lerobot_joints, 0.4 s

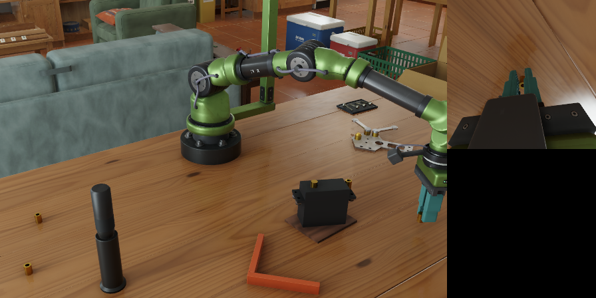R joints -14 65 11 41 -36 89 -63, 566 186 43, -1 0 -100, 86 -52 -1, 13. Camera 1062 -653 647, -74 49 -46, 55 84 0
{"j1.pos": -14.2, "j2.pos": 65.3, "j3.pos": 11.0, "j4.pos": 41.4, "j5.pos": -36.2, "j6.pos": 88.6, "j7.pos": -63.1, "grip.pos": 14}

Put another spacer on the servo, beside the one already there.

{"j1.pos": -9.1, "j2.pos": 47.9, "j3.pos": 10.5, "j4.pos": 65.2, "j5.pos": -31.5, "j6.pos": 80.8, "j7.pos": -51.6, "grip.pos": 0}
